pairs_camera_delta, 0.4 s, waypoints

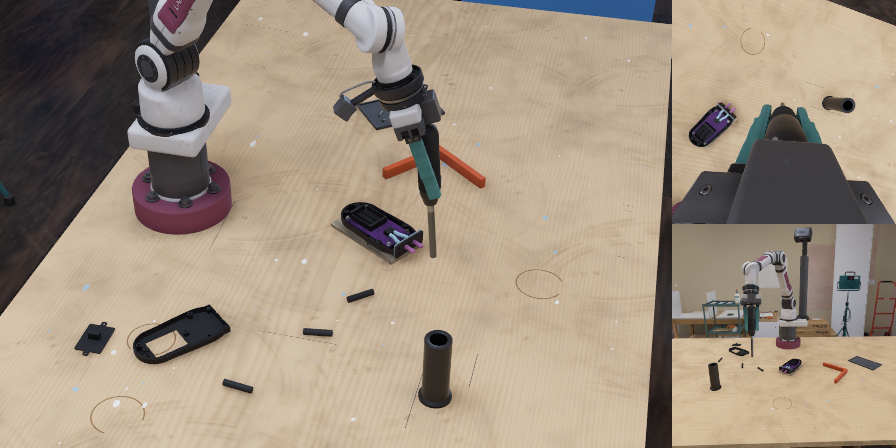R 137 -59 1577, 33 79 51, -8 57 -82, 32. Camera 1160, -1 -80 -60

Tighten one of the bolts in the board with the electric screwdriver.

position x=+4 y=-41 z=+87 rotation rx=+0.6 ry=-22.3 rz=-13.6 grip=-32
